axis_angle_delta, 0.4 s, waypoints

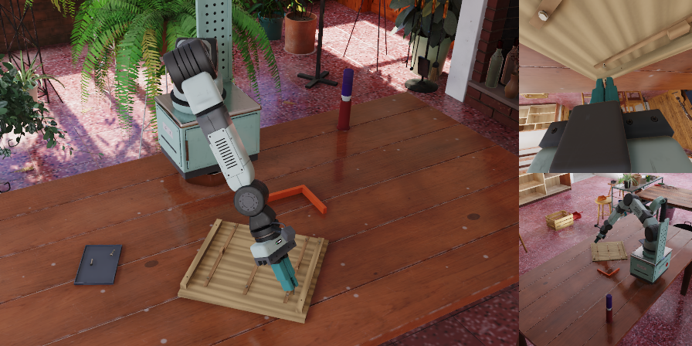R 623 -87 60, 51 18 -84, -35 94 -1, 6. Camera 1553 -698 1068, -73 42 -54, 48 88 2

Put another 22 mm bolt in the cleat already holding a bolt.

position: 1.3 0.9 -0.3; rotation: 0.81 -0.58 -0.06 0.2; gripper: 0.0
